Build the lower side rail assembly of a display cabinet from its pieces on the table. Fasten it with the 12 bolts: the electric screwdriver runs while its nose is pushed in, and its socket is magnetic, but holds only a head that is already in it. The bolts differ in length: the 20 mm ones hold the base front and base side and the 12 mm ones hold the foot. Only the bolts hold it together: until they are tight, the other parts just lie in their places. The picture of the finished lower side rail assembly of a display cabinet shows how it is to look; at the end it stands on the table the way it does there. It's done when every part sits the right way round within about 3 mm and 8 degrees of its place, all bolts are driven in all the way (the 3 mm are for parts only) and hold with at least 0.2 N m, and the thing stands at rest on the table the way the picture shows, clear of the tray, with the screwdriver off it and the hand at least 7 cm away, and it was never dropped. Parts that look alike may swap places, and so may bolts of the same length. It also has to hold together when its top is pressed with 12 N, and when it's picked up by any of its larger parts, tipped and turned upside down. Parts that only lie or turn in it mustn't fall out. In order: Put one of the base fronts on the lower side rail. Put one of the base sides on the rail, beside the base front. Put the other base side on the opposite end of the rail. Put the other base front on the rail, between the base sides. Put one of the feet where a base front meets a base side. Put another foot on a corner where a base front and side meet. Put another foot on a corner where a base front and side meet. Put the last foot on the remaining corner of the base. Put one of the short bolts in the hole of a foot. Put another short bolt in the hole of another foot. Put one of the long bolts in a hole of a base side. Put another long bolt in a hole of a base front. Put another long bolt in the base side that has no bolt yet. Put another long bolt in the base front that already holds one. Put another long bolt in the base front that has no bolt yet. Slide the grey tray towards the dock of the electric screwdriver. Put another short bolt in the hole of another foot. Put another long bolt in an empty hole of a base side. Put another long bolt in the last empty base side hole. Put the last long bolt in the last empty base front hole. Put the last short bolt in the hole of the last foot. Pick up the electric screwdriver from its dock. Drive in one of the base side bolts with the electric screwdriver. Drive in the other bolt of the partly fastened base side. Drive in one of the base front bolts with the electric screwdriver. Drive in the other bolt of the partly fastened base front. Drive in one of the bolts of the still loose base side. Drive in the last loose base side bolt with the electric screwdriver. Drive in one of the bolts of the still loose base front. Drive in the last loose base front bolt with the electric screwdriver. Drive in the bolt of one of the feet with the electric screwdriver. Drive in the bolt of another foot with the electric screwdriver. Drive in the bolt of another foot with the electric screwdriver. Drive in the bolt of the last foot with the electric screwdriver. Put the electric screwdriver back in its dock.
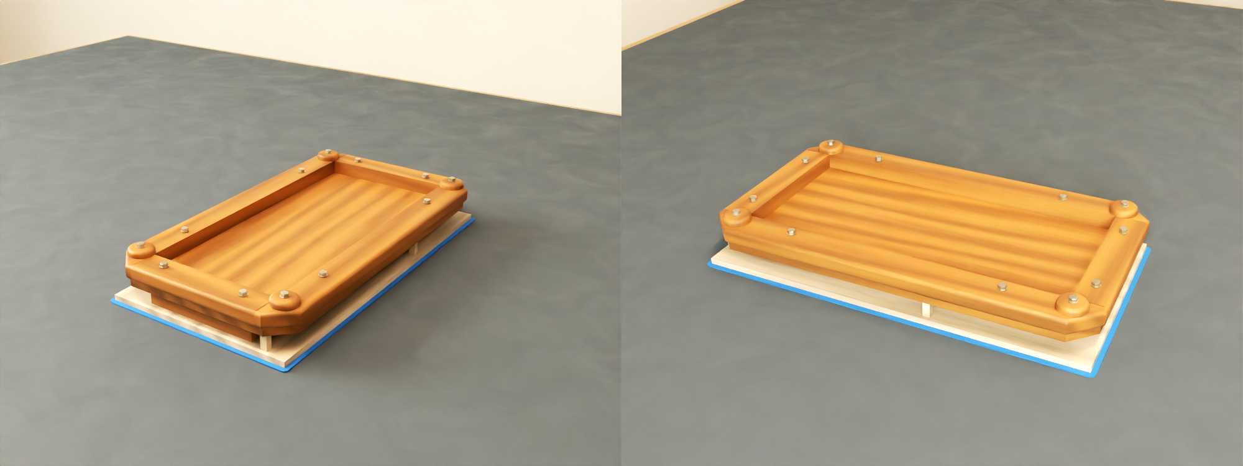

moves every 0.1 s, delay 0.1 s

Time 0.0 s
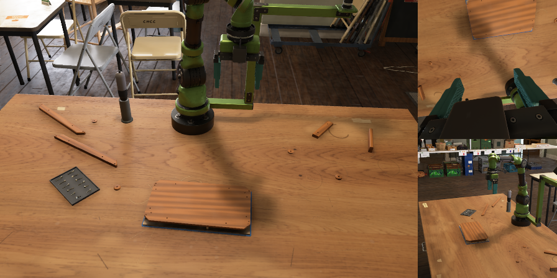C537 R520617462500600500400500506094e492576533

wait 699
R495503501500502500497
R487509502500507500500
R477515503500512500490
R468521504500515500494
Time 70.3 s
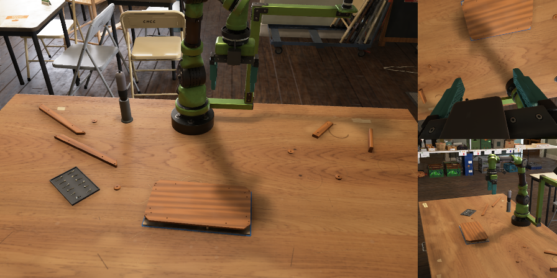C537 R515621463500600500401500516084e490575536

R463525505500518500495
R460527505500520500500
R459528503500521500488
R459529501500522500500
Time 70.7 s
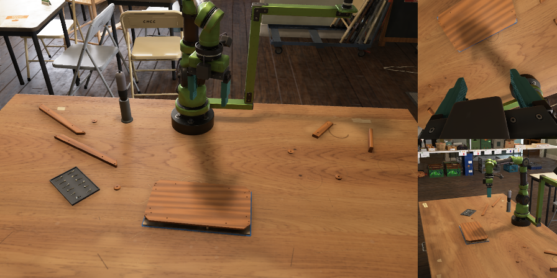C537 R497633464500600500410500544072e487574541

R459529500500522500493
R459530500500522500500
R460530502500522501494
R460530505500522501500
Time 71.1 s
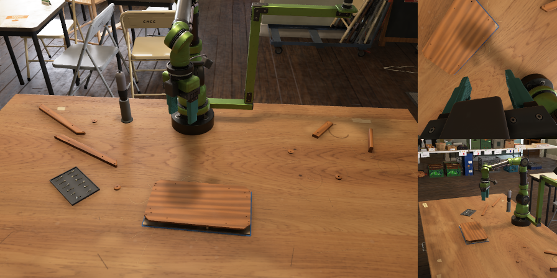C537 R481645464501600500428501569059e486574541

R460530508500522500493
R461530510500522500500
R462530511500522500493
R462531514500522500500
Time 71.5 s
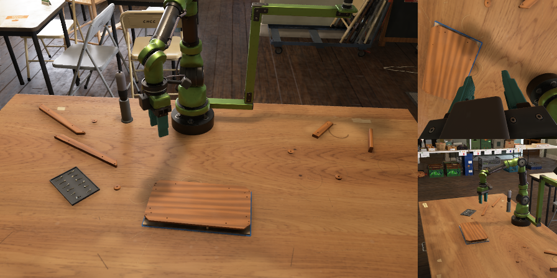C537 R464658467501600500456500590046e485575538

R462530516500522501495
R463528518500522501500
R464527520500521500500
R464527523500520500500
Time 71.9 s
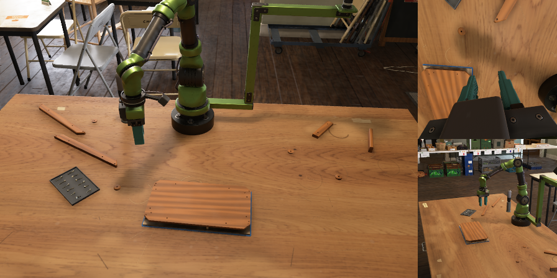C537 R445673475501600500492500600040e482576531

R464527524500520501500
R463526523500520501500
R463527521500520500500
R462527516500520500500
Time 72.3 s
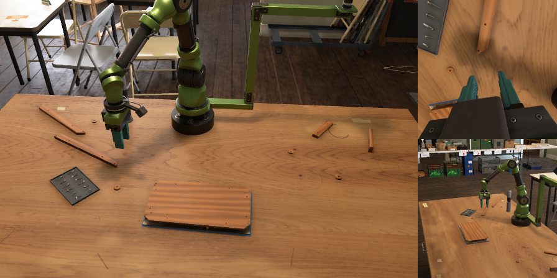C537 R428685485501600500524500597040e476579522

R463526512500519501500
R468523509500517501500
R476518507500513500500
R484512505500509501500
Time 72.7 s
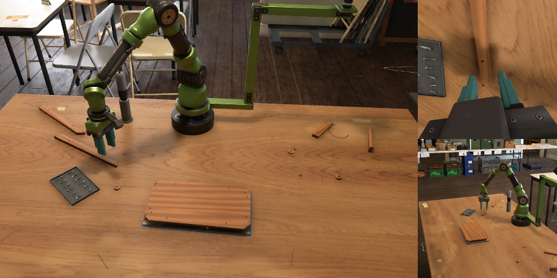C537 R414696489501600500548500588040e466586512

R491506503500505501500
R495503501500502500500
R497502500500501500500
hold
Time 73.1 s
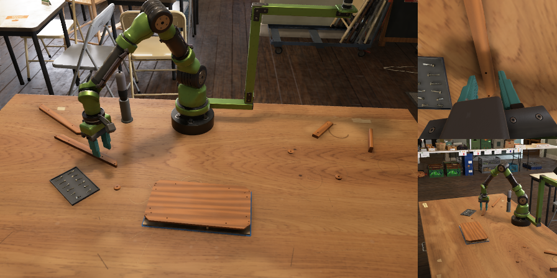C537 R411698490501600500552500585040e464587510

hold
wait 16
R500503500
R500509501
R500513501
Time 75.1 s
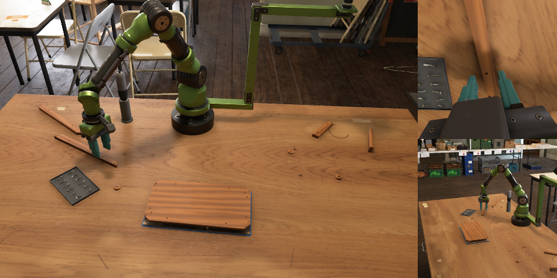C537 R411699490500600500552500585040e463588509

R501515501
R501513501
R500510501
R500506500
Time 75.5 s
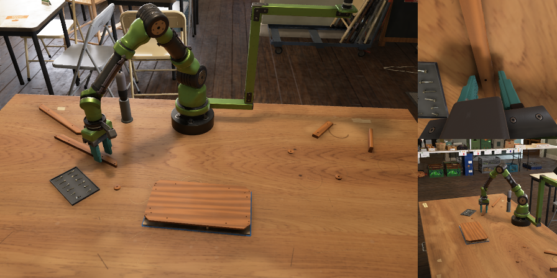C537 R411704490500600500552500585040e461590507

hold
hold
R500500500500500500460
hold
hold
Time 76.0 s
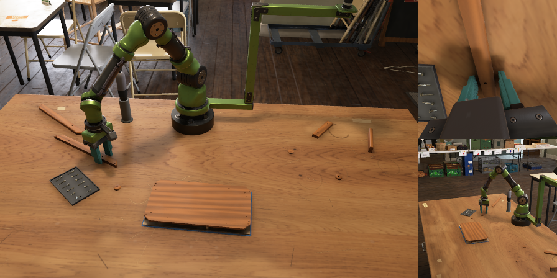C537 R411706490500600500552500585040e460590507

hold
hold
hold
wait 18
R500496500
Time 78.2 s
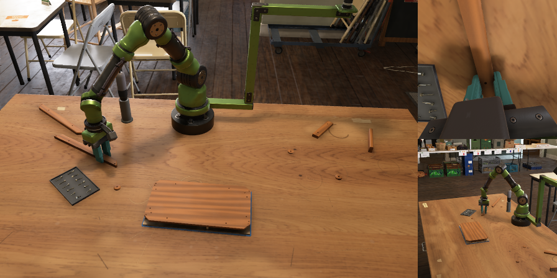C537 R411706490500600500552500585025e460591507

R500486500
R503476499501498500500
R510471498505493498500
R518476496509486496500
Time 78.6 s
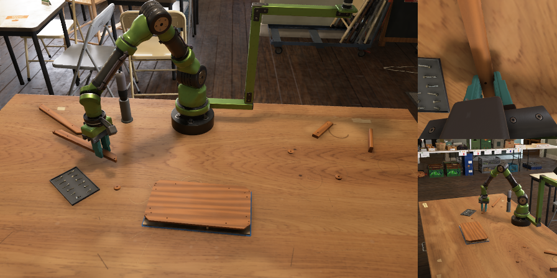C537 R412698490501600501550498587025e463588509

R526488494513479495500
R532497492516475494500
R535499490517474495500
R535499488518474497500
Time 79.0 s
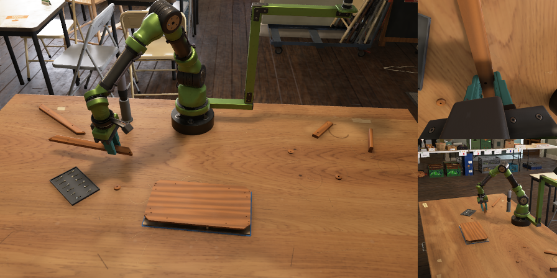C537 R426693487503596527513473595025e473587506

R534498487518474499500
R531498486518474501500
R527498484517474503500
R525498484517475504500
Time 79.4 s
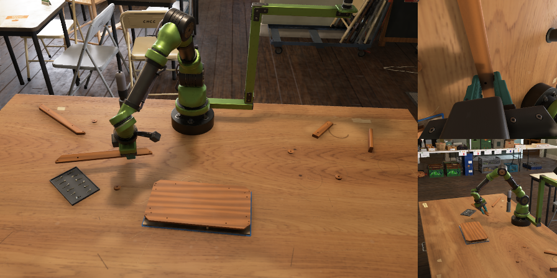C537 R440692481485585550477448582025e483591498

R523497485516475506500
R523497486516474508500
R524498486515474509500
R525498487514474511500
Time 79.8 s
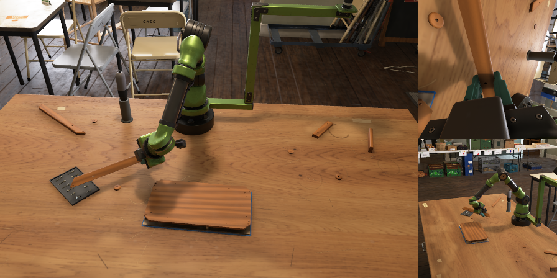C537 R450691475458570557459429557025e493595494

R525497489512474512500
R526496492511475513500
R527496493510475515500
R527496494509475515500
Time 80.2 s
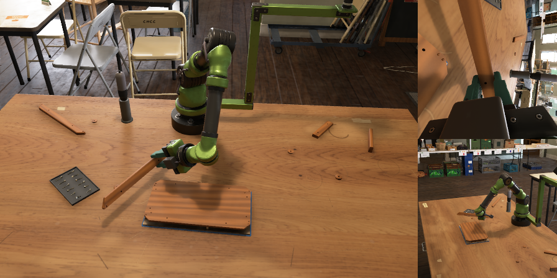C537 R462690471425549544458413526025e510600493

R526497496507476515500
R524499497505479513500
R519503498503483511500
R512508498502489507500
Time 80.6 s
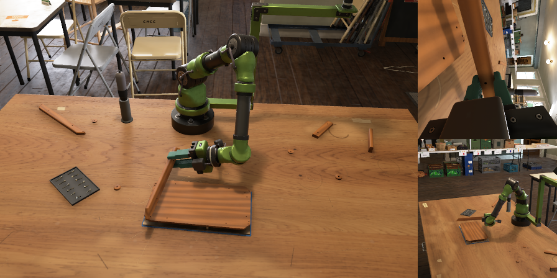C537 R474689470404525515475403504025e529607499

R506514499501495503500
R502516500
R500513500
R499508500
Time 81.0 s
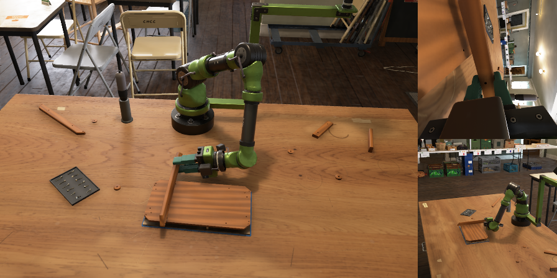C537 R475695469403522511478403502025e532611498

hold
hold
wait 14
R501501500
R501502500500500500515
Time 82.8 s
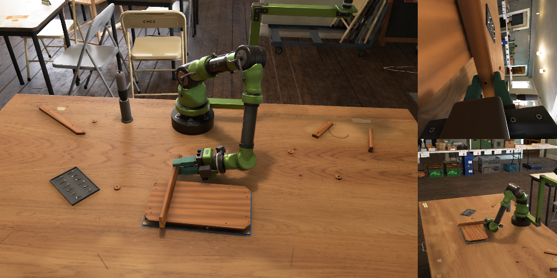C537 R475696469403523511477403502025e532613497

R500501500500500500513
hold
hold
hold
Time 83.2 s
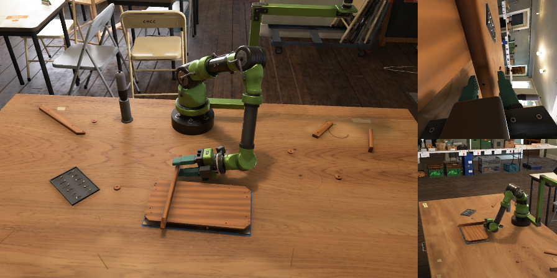C537 R475696469403523511477403502038e533613496

hold
R501500500499500497500
R501501500499500490500
R501501500498500483500
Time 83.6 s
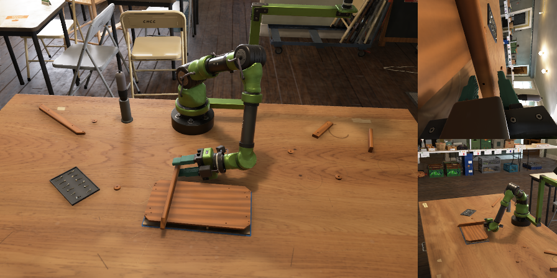C537 R475697469404527511473404503038e532612497

R501500500497500476500
R501500500496500472500
R502500499496500469500
R503500499496500468500
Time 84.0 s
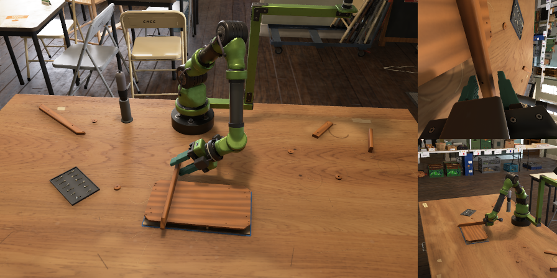C537 R476697469421561509439421506038e518596501

R502500500496500468500
R501500500496500468500
R502500500496501468500
R502500500496500470500
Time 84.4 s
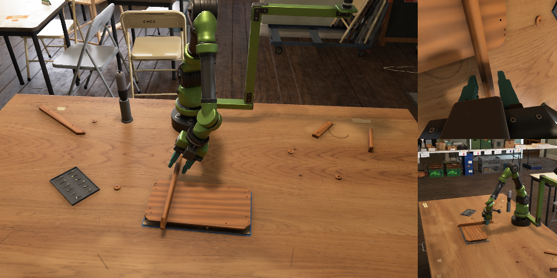C537 R477697469466594505407466510038e494581514

R501499499496500474500
R500499500497500480500
R500499500498500487500
R500499500499500493500
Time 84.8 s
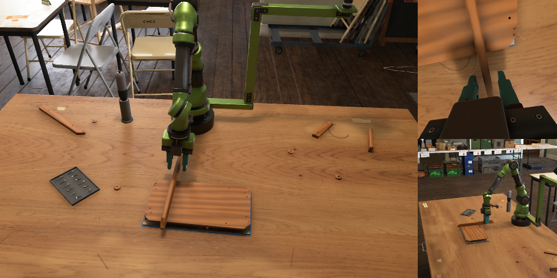C537 R477696469496600500401496511038e484579519

R500500500499500496500
hold
hold
R500500500501500500462
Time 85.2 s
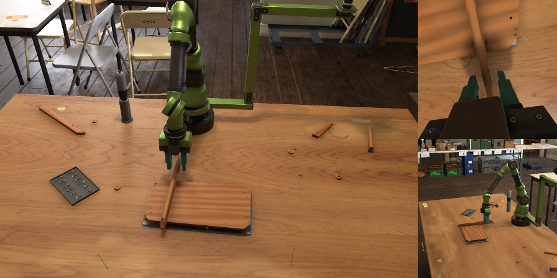C537 R477696469500600500401500510038e483579519

hold
hold
hold
hold
